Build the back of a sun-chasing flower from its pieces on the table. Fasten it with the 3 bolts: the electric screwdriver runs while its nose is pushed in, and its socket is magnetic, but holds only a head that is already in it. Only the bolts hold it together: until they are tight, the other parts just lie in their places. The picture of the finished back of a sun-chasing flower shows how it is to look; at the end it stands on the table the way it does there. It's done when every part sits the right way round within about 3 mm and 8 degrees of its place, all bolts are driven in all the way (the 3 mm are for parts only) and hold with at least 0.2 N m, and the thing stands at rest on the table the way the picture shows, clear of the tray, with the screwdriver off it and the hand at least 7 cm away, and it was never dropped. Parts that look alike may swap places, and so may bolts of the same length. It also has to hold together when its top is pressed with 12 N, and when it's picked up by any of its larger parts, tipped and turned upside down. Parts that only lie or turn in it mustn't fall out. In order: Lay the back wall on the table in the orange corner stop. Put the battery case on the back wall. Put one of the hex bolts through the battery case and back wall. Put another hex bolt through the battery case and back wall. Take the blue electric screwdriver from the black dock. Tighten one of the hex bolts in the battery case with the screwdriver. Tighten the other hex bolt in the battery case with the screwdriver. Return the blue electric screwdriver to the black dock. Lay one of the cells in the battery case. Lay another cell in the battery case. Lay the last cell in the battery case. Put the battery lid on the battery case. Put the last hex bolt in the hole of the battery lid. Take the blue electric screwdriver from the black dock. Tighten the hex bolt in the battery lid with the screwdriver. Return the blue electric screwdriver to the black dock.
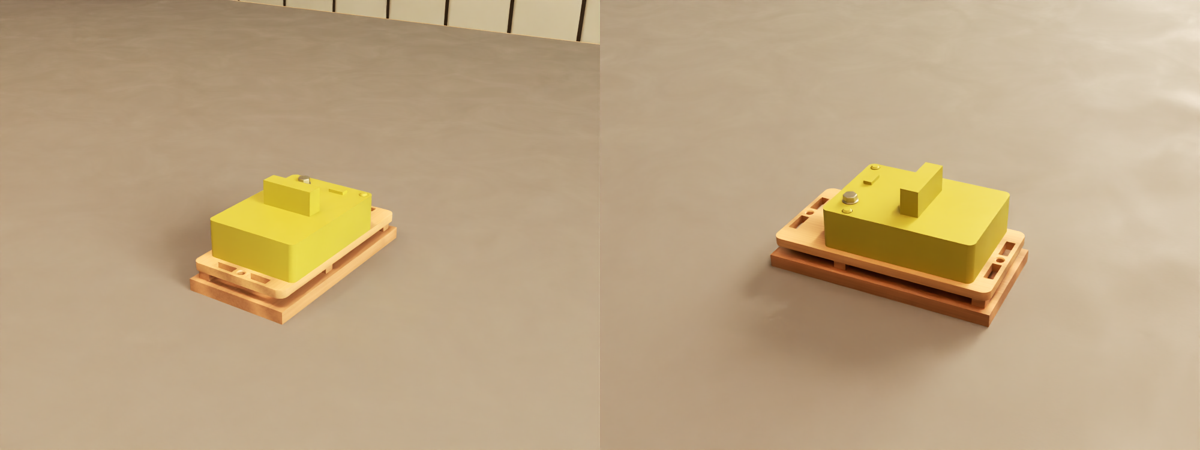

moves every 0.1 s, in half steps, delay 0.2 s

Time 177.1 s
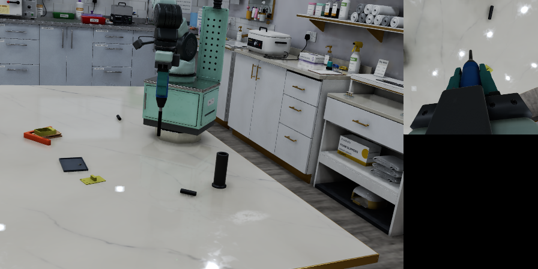C517 R469583615500600500496500400037e453484686

R397508538501518502500
R394510541500518500500
R399508543500518500500
R401508544500518500500
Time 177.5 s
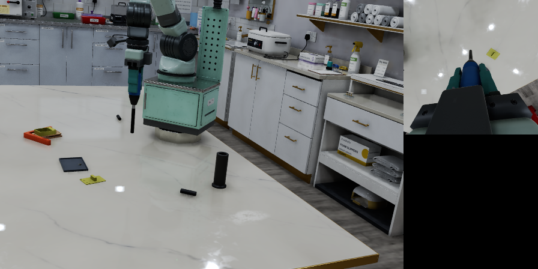C517 R450584622500600500484500401037e448483691

R405508543501518502500
R412512544501518502500e466506527
R412514549500518500500
R413516551500518500500
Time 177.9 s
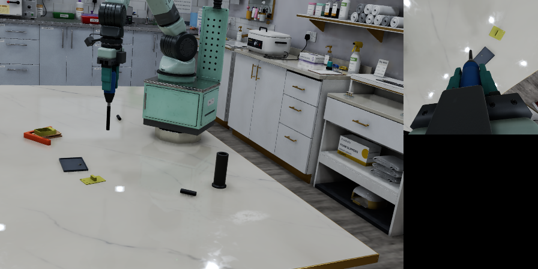C517 R429587631500600500471500404037e441482698

R409520552500518500500
R411518551500518500500
R410514556500518500500
R417508555500518500500
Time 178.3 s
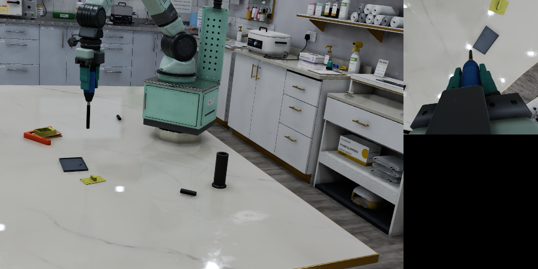C517 R408591643500600500457500410037e432485705

R417510557501518502500
R415512562501518502500
R415516567500518500500
R422518568500518500500
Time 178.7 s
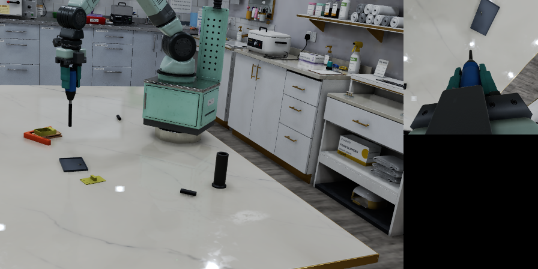C517 R390594655500600500445500416037e425488711

R425520571500518500500
R426522573500518500500
R428520572501518502500
R436520565501516502500
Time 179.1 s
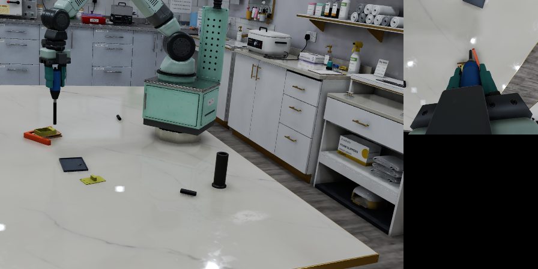C517 R375598668501600500436500423037e420491715

R445518555500516500500
R460514540500512500500
R475508528500506500500
R487504516
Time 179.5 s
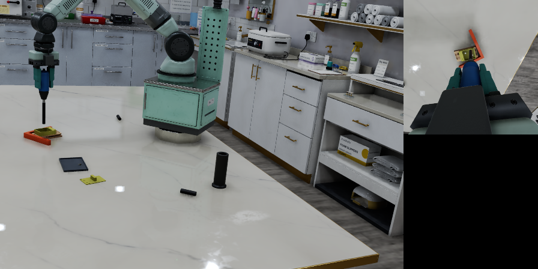C517 R360603683500600500426500433037e413497722

hold
hold
hold
hold
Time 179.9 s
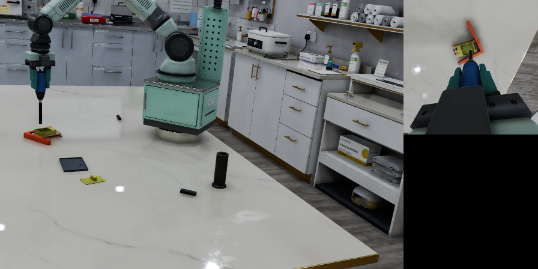C517 R357604685500600500425500434037e412497723

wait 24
R500500500
R498506501
R497516503
R495522504
R494524502
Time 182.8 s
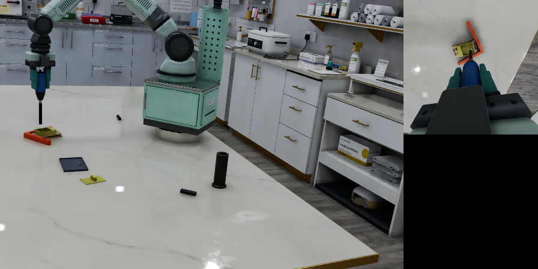C517 R357605685500600500425500434037e411498723

R496522500
R499518498
R500510500
R498504501
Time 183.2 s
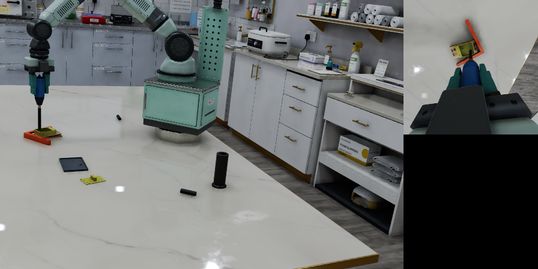C517 R356610686501600500425500434037e409501722

hold
hold
hold
hold
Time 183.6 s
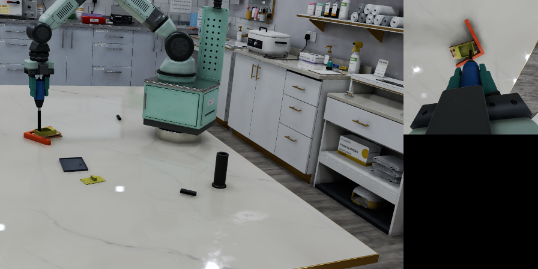C517 R356612686500600500425500434037e408502722

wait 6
R500500500
hold
R498502501
R498502501
R500502500
R500504500
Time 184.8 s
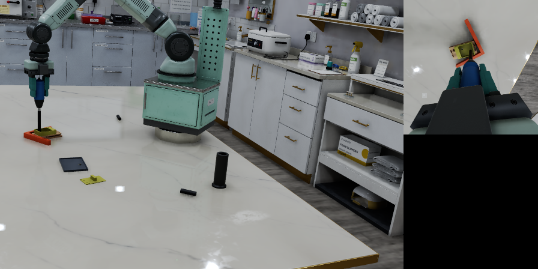C517 R356612686501600500425500434037e408502722

R500504500
R501504502
R501506502501502502500
R501508502
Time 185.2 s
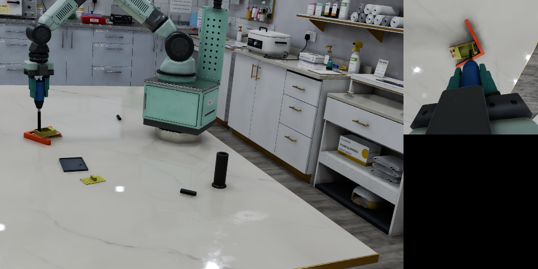C517 R356613686501600500425501434037e408502722

hold
R499508503
R501510502
R501512502
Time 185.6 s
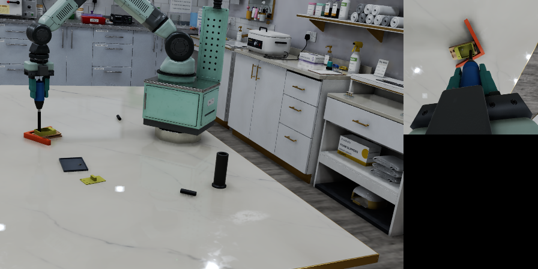C517 R356613686501600500424500435037e408503722

hold
R501510502
R501512502
hold
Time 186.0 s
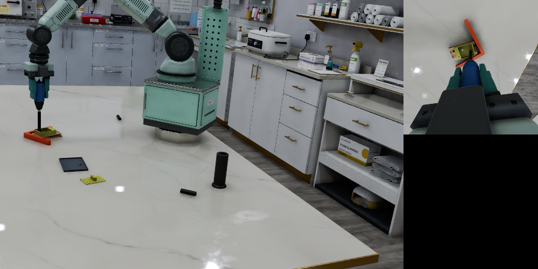C517 R356614686501600500424500435037e408503722

R498512501
hold
R501514502
hold
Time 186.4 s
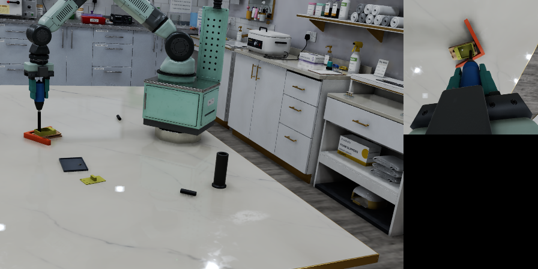C517 R356614686501600500424501435037e407503721

R500514500
R500516500
hold
hold
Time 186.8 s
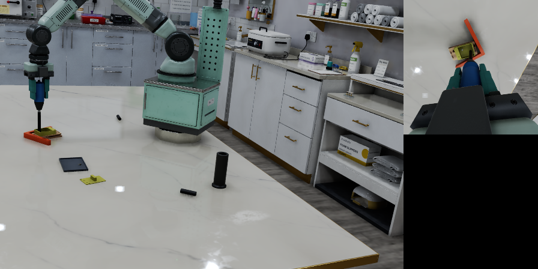C517 R356614686501600500424501435037e407503721

R499516503
hold
hold
hold
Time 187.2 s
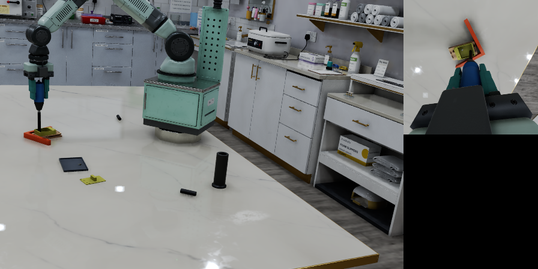C517 R356614686501600500424501435037e407504721

R501516502
hold
hold
hold
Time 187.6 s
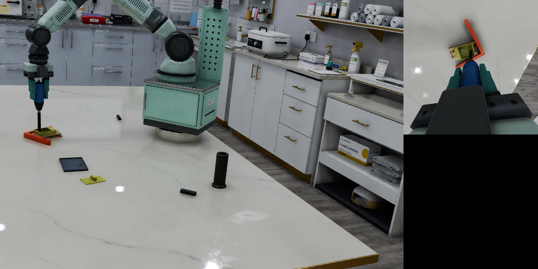C517 R356614686501600500424501435037e407504721

hold
hold
hold
hold
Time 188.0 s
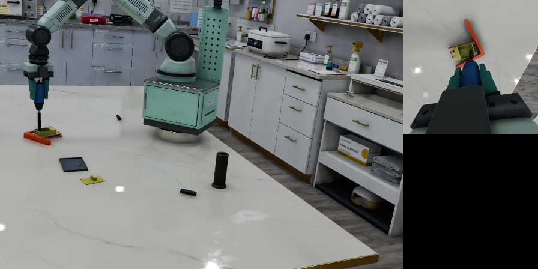C517 R356614686501600500424501435037e407504721

hold
hold
hold
hold
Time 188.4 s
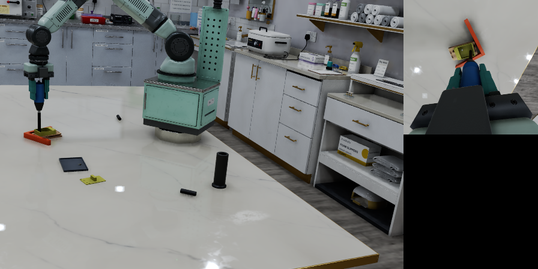C517 R356614686501600500425501434037e407504721

hold
hold
hold
hold
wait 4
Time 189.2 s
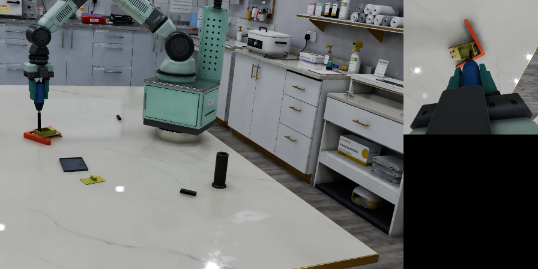C517 R356614686501600500424501435037e407504721

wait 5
R501508502
R505506502500500504500
R512504504497500510500
R519506505495500515500
R522508506494500517500
R524508505494500517500
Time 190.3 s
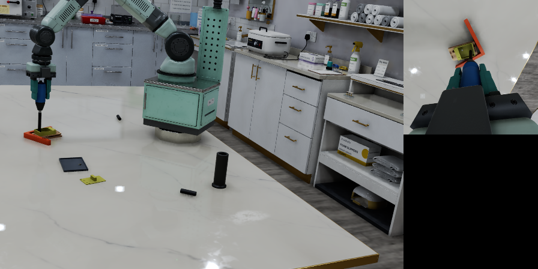C517 R358614686496600498424496435037e409501722

R525510507496500517500
R523510508496500517500
R523510510495500515500
R523512508495500515500
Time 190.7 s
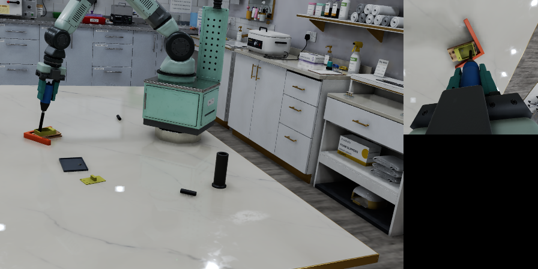C517 R363615688480598494426481435037e416493719

R523514508495500515500
R522514506497500514500
R522514506497500514500
R522514506496500512500
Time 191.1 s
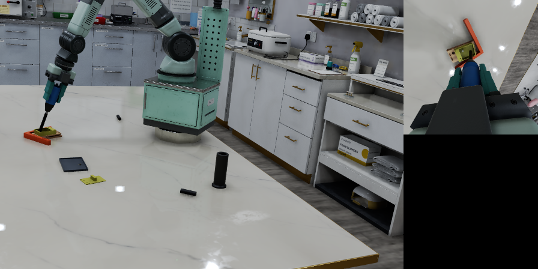C517 R367616689467594489430468436037e423490711

R522514506496500512500
R517508504497500510500e519510447
R507498501
R502490499502500499500
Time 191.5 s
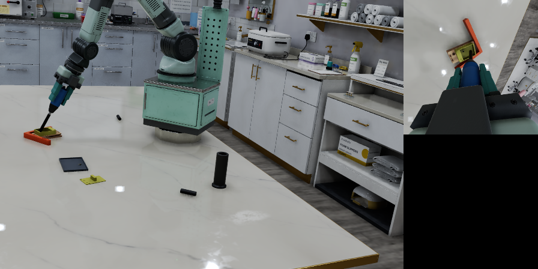C517 R371617691457589486434458437037e428490700

R502482499
R502480499
R501486502
hold
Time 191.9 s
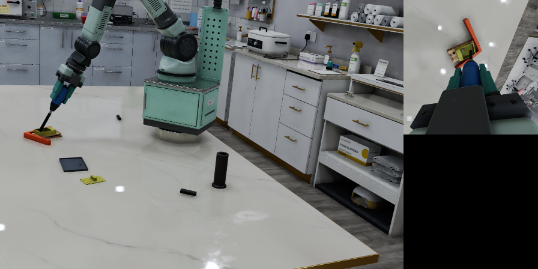C517 R372614691457589486434458437037e431488699

R500498500
hold
hold
hold
hold
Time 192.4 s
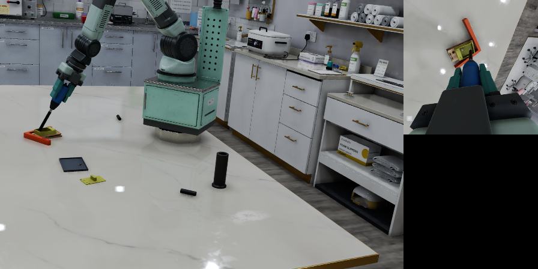C517 R372614691457589486434458437037e431488699

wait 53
R500494500
R499490498499500498500
R497484497501502491500
R491480495504502483500
R485476495506502478500
R481474495509504475500e462502593
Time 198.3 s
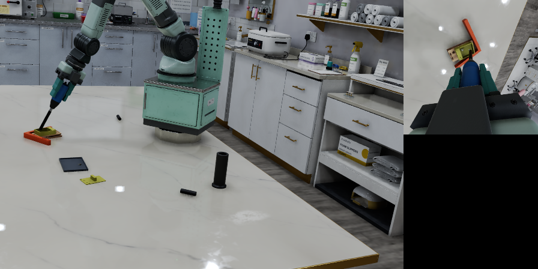C517 R371613690460590487433461438037e431486703

R482474492508504473500
R482474488510502466500
R478474489510502461500
R483480490507502469500
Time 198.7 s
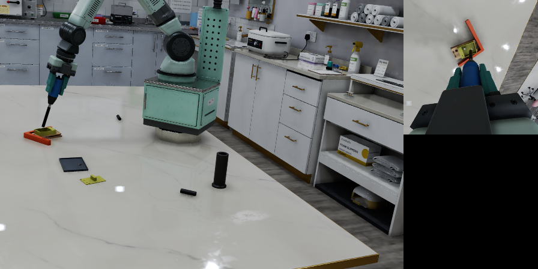C517 R368607689480598495424481437037e421488724

R491488495505500481500
R498494496503500490500
hold
R500500500
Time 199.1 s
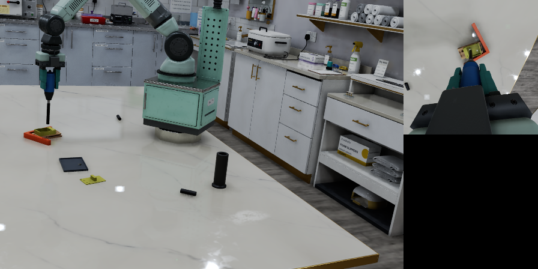C517 R365604687499600500422499437037e416493726

hold
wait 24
R500500500
R498506501
R497514503
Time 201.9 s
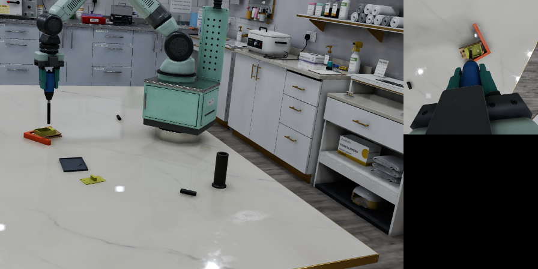C517 R365604687500600500422500438037e415493726

R496522506
R496524506
R495520504
R497516503
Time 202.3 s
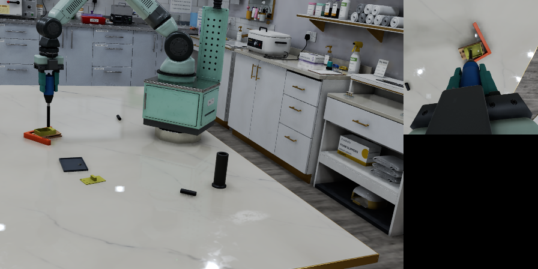C517 R364608688500600500422500438037e413496725

R500510500
R502504499
hold
hold
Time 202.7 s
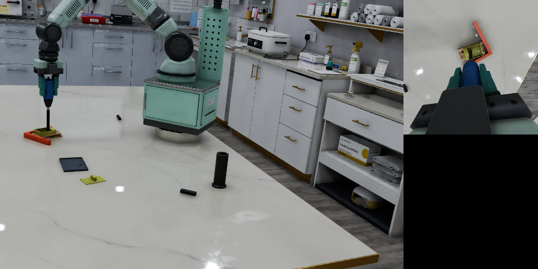C517 R364611688500600500422500438037e412497725

R500498500
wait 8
R499500498
R499502498
R499504498
R501504497
R501504497
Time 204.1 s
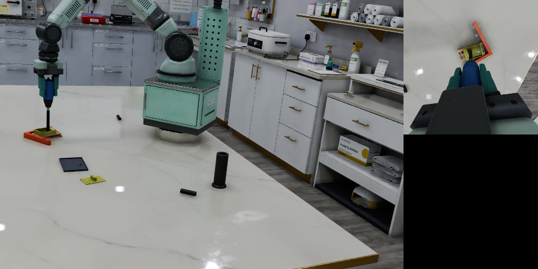C517 R364612688500600500422500438037e411498725

R500504500
R501508502
R501508502
R500508500
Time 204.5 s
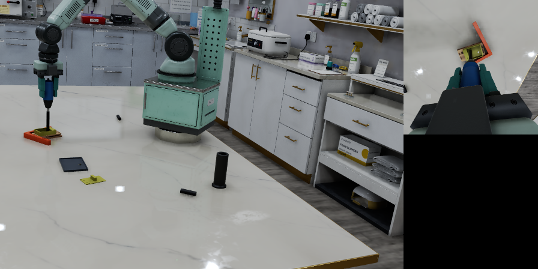C517 R364612688500600500422500437037e411498724

R500510500
R500512500
R504512500
R504512498
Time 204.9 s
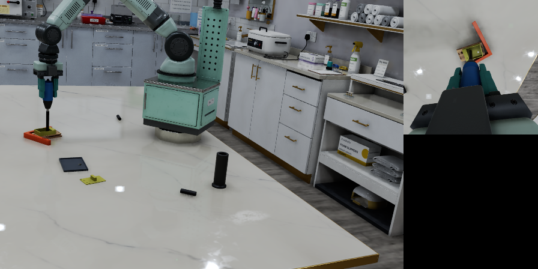C517 R363613688499600501422500438037e411498724

R500514496
R502514504
hold
R502510499
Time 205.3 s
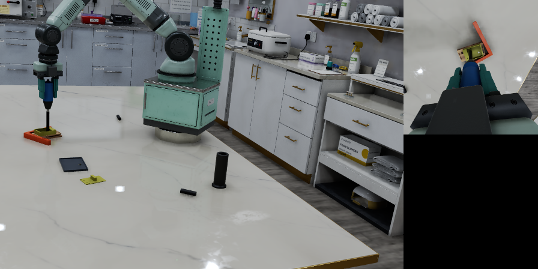C517 R364614688500600501422500438037e411499724

R502510499
R500512500
hold
R501512502
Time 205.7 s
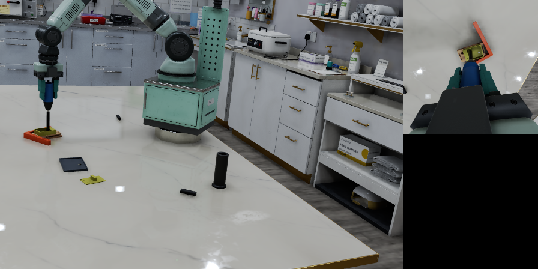C517 R364614688500600501422500438037e411499724

hold
R501514502
hold
R501514502
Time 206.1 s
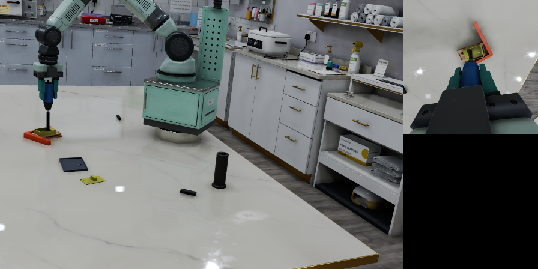C517 R364614688500600500422500437037e410499724

R501516502
hold
R501516502
hold
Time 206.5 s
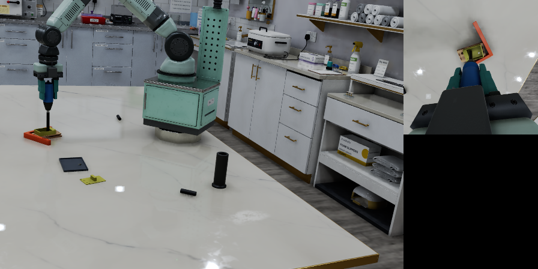C517 R364614688500600500422500437037e410499724

R501516502
R501518502
hold
hold
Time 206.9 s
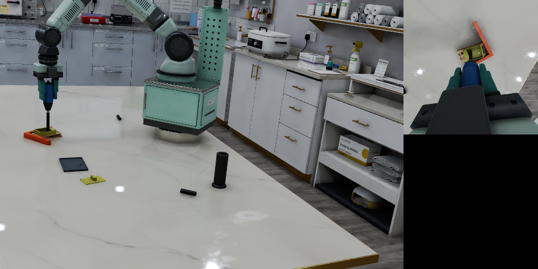C517 R364614688500600500422500437037e410499724

hold
hold
hold
hold
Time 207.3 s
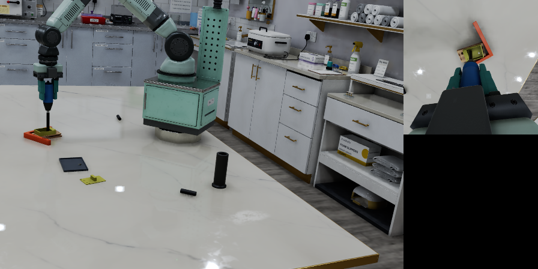C517 R364614688500600500422501437037e410499724

hold
hold
hold
hold
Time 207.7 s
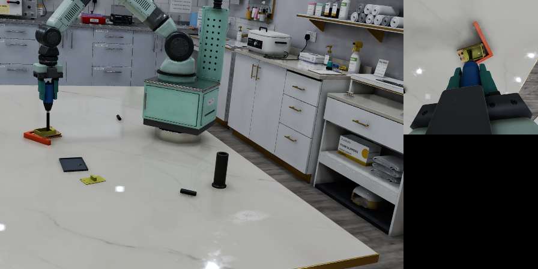C517 R364614688500600500422500437037e410499724

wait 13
R501512502
R500508500
R493506499500500496500
R485506495504500488500
R481508495505500485500
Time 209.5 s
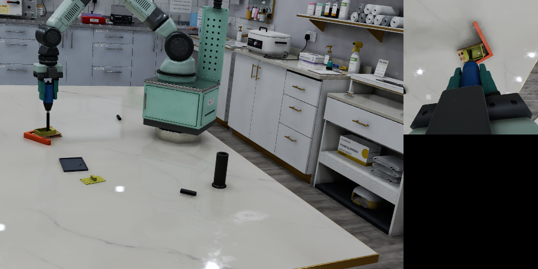C517 R364614688501600501422501437037e410499724

R481508495505500485500
R479510496504500483500
R479510496505500485500
R478510494505500485500
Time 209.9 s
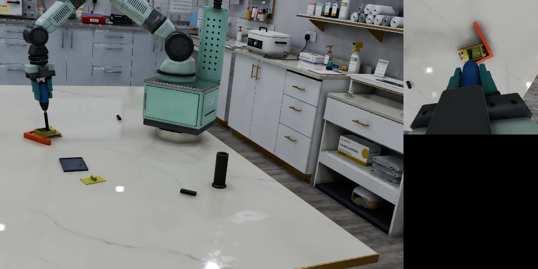C517 R359614686515599505423515438037e404508722

R478510494505500485500
R478512494505500485500
R478514494505500485500
R480514493504500488500
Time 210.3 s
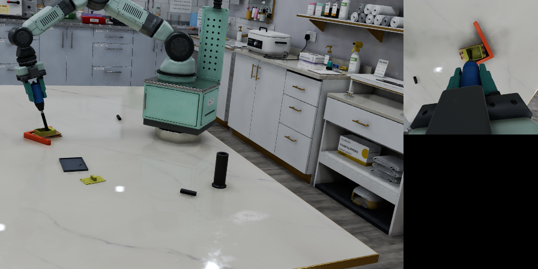C517 R354615685528596509426528439037e398520718

R481514495504500488500
R480514493505500485500
R481516490505500485500
R489510494
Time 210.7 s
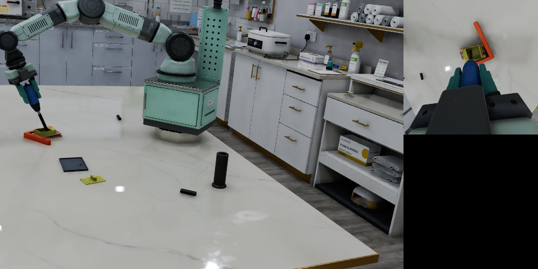C517 R350616684540591513430539440037e394535713

R497500497499500498500
R498488501
R497480499
R497480499
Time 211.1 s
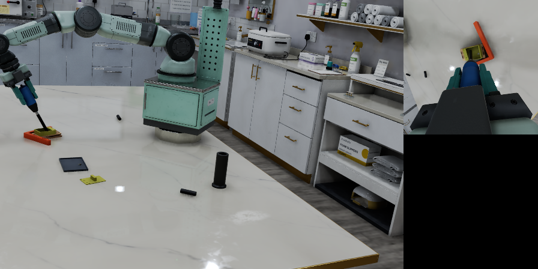C517 R349616683543589515432543440037e393541710

hold
R500496500
hold
hold
hold
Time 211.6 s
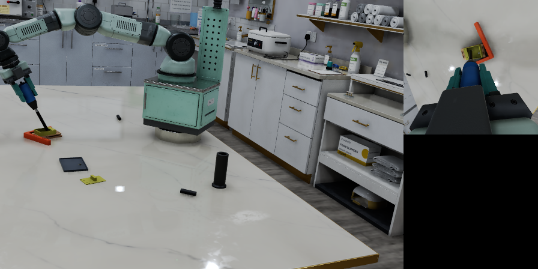C517 R348614683543589514432542440037e393540710

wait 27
R500496500
R500492500
R506486498
R517480493500498500500
R535474486499494503500
R554472480500490504500
